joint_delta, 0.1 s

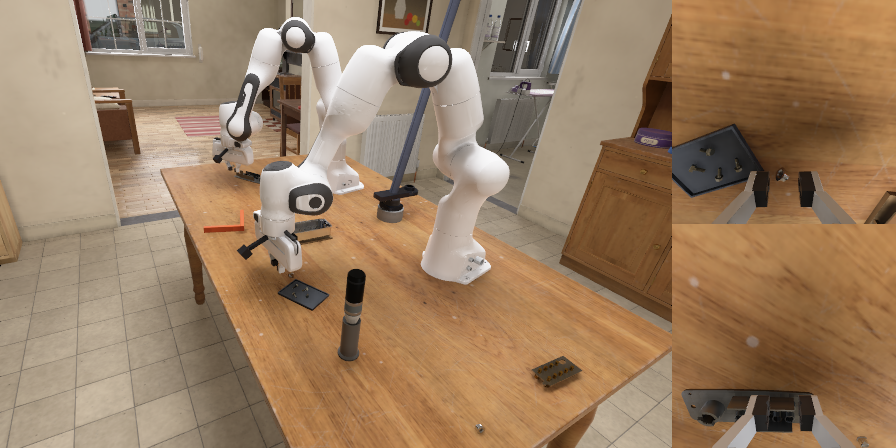R joints -7 17 -19 148 19 18 -78, 439 -578 62, 0 1 -100, 56 -83 -1, 24. L joints 13 24 3 134 -4 21 26, 549 209 54, 1 0 -100, 10 -100 0, 24. Camera 879 1028 630, -47 -76 -45, -87 50 6

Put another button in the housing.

R442531500457512509456500 L500500500500500500500500
